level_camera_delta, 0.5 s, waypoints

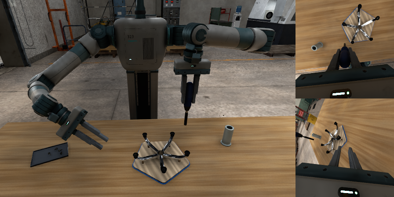R -191 480 543, 79 61 -13, -61 72 -34, 28. L 163 341 639, 0 100 -1, -100 0 -2, 31. Camera 586, -1 46 89, 100 1 0

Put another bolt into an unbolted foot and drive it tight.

R429507513559554517500 L507498505501500500484
